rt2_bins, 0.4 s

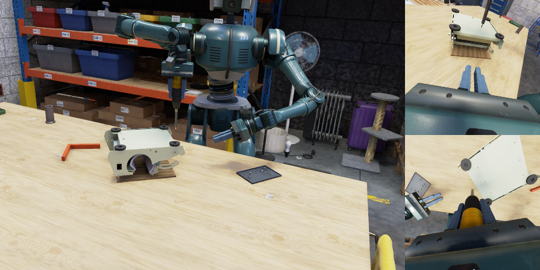R 476 -209 284, 0 0 -100, -1 -100 0, 35. L 469 -50 119, 7 -91 -40, -100 -9 3, 9. Base. Camera 1680 -133 579, -94 2 -35, 0 100 6

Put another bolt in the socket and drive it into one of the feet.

0 132 91 112 128 128 128 255 145 199 100 223 145 143 233 128 128 128
